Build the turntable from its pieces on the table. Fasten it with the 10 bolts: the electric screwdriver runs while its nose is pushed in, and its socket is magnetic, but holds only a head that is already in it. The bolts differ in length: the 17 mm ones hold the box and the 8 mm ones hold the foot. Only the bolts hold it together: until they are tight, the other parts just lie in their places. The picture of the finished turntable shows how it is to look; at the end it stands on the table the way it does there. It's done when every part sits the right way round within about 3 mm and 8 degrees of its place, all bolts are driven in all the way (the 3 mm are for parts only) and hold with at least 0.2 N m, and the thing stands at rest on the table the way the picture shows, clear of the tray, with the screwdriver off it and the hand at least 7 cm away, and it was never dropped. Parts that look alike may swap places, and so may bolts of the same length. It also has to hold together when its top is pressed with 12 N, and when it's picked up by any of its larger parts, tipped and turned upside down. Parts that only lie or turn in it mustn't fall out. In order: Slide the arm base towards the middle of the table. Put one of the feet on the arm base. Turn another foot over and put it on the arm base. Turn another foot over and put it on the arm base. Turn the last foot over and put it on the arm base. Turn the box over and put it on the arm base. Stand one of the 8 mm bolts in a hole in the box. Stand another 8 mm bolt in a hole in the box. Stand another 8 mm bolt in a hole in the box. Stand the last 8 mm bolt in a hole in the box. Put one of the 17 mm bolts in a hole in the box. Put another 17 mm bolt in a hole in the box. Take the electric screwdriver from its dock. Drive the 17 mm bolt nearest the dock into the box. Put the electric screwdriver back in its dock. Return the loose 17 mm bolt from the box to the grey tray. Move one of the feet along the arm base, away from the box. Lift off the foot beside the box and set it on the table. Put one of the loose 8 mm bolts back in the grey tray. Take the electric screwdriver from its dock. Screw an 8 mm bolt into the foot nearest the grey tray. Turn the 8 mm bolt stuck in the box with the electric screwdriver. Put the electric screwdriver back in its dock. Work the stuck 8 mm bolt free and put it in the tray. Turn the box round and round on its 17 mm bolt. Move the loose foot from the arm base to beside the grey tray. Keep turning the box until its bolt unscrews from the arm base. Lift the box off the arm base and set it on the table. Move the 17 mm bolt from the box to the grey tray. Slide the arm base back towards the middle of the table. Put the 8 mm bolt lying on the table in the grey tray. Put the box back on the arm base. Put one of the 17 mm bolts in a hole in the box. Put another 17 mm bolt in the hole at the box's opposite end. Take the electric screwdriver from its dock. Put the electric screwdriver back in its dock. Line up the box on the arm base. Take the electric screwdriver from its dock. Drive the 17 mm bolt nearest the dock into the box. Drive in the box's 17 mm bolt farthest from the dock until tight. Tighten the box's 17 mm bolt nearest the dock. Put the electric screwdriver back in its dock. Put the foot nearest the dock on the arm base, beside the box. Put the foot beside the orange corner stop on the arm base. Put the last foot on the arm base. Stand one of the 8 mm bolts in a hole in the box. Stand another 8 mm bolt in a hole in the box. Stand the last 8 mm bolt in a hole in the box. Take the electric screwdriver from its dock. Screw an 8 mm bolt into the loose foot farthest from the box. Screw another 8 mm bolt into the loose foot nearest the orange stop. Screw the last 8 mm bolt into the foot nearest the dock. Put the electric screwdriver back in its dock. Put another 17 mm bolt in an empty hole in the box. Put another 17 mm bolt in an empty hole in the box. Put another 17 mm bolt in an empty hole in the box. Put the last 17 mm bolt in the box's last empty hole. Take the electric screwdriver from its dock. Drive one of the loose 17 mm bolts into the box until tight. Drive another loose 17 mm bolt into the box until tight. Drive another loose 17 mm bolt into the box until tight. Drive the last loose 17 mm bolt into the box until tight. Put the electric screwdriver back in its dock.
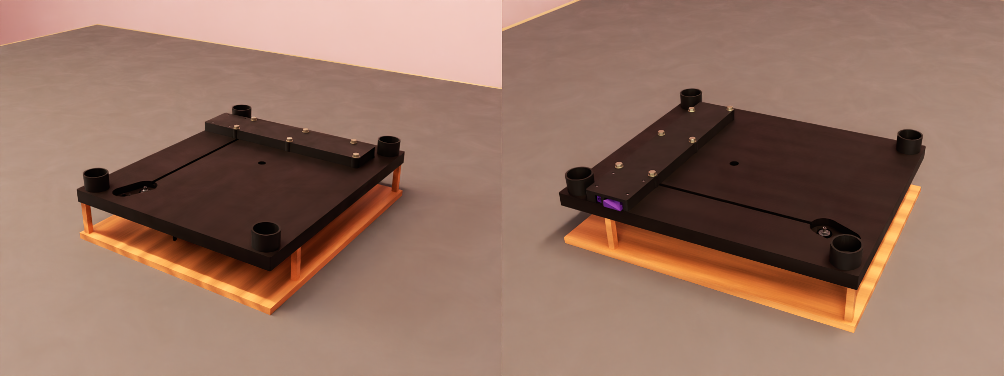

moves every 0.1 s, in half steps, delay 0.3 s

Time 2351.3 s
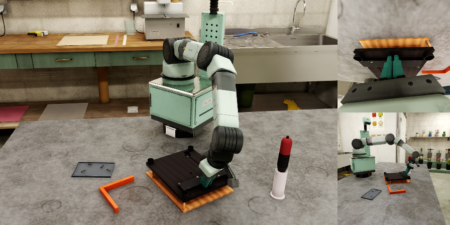C524 R536664473482590539422511439006e545572522

R500504500
R500504500
hold
hold
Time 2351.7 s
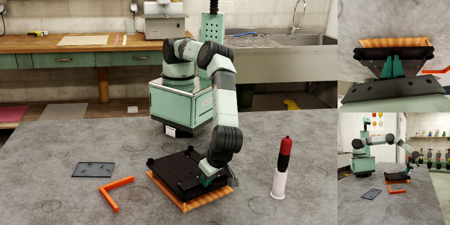C524 R536664473482590539422511439006e545572522

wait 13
R500500500
R500498500
hold
R502498499501498502500
R503500501
R503502501
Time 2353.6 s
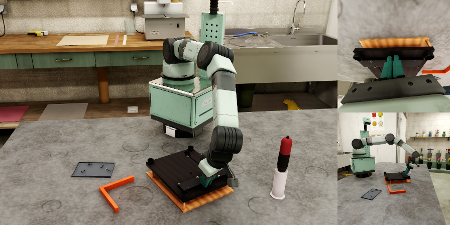C524 R536664473482590539422511439006e545572522

R500504500
hold
R498502501
hold
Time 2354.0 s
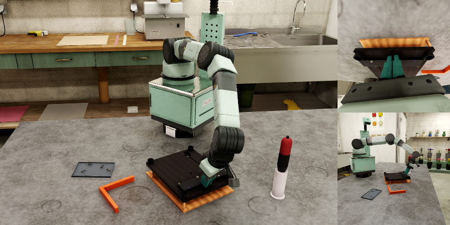C524 R536664473481590539422510438006e545572522

hold
hold
hold
hold
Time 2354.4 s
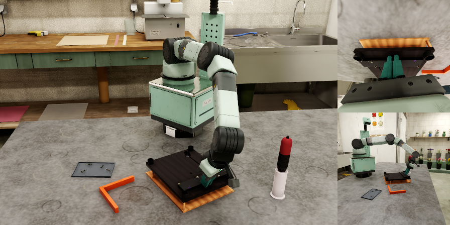C524 R536664473481590539422510438006e545572522

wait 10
R500498500
R498496501500498500500
R497498499497498499500
hold
hold
R500502500
R500504500
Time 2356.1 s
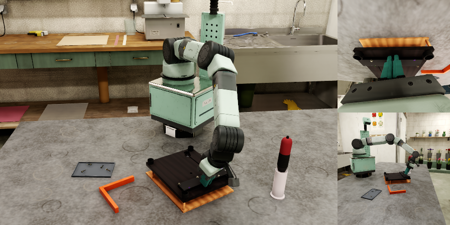C524 R535664473481590538422510438006e545571522

hold
hold
hold
hold
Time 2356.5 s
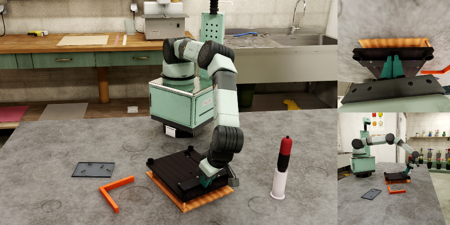C524 R536665473481591538423510438006e545571522

hold
hold
hold
hold
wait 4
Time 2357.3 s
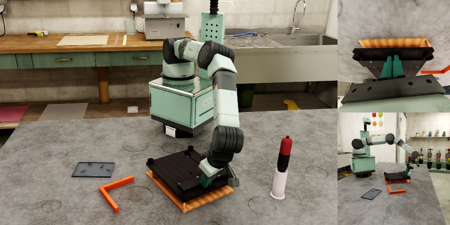C524 R536665473481591538423510438006e545571522

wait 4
R498500501
R498496501
R499496503500498500500
R502498503501496502500
R504500503499496503500
R503502501
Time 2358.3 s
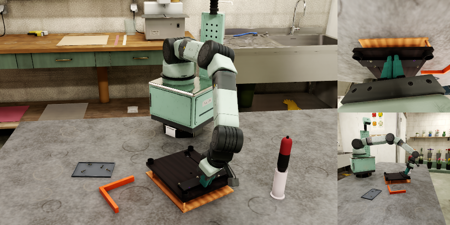C524 R535664473481590538423510437006e545571522

R502504499
hold
hold
hold
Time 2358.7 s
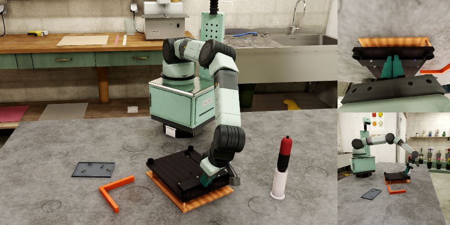C524 R536664474479590538424509436006e546571523

R500504500
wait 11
R500502500
R500500500
R500498500
R499498498500498500500
R501498497500496500500
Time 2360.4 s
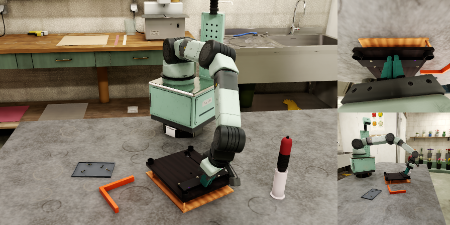C524 R536664473479590537424509436006e546571523

hold
R500502500
hold
R500504500
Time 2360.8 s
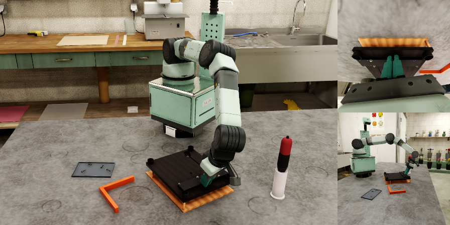C524 R536664473478590537425509435006e546571523

hold
hold
hold
hold
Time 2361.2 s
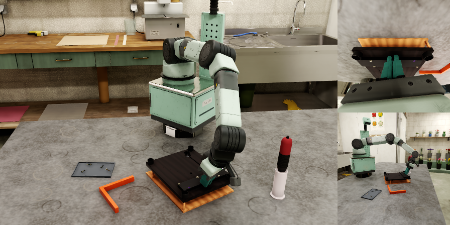C524 R536664473478590537425509435006e546571523

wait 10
R500500500
R500498500
hold
R501498502499502498500
hold
R500500500
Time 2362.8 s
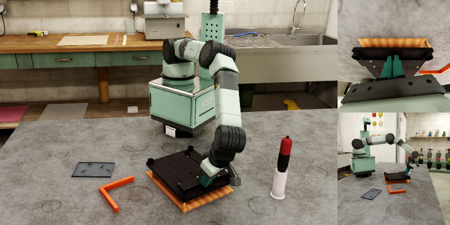C524 R536664473478590537425509435006e546571523

R500502500
R500504500
hold
hold
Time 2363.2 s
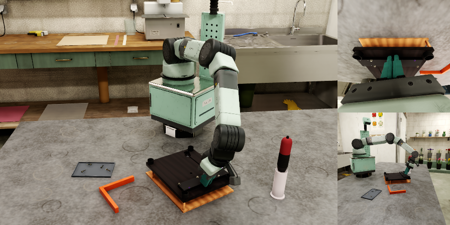C524 R536664473479591537424509435006e546570523

hold
hold
hold
hold
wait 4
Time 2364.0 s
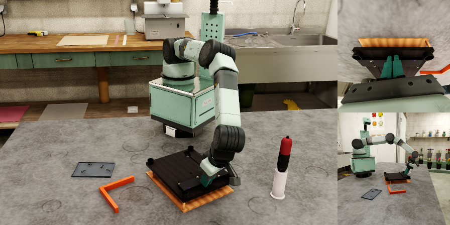C524 R536664473479591537424509435006e546570523

hold
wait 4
R500500500
R500498500
hold
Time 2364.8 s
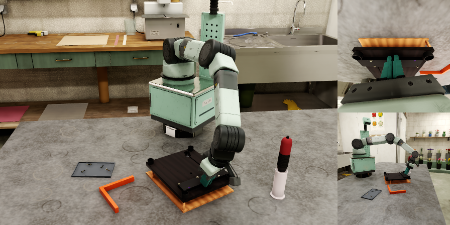C524 R536664473479591537424509435006e546571523

R500498496499500498500
hold
R499502498
hold
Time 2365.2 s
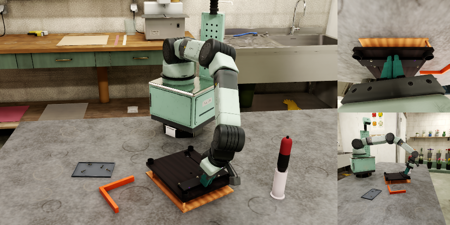C524 R536664473480591537424509435006e546570523

R500504500
hold
hold
hold
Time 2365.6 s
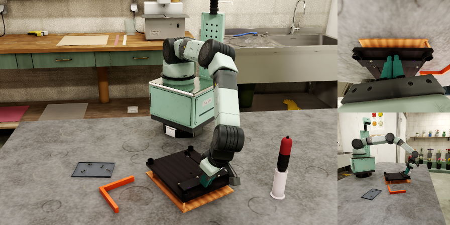C524 R536665473480591537424510435006e546570522

hold
hold
hold
hold
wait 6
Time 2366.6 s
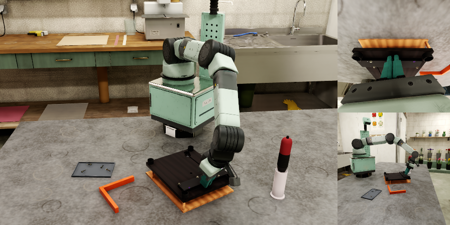C524 R536665473480591537424510435006e546571522

hold
hold
hold
hold
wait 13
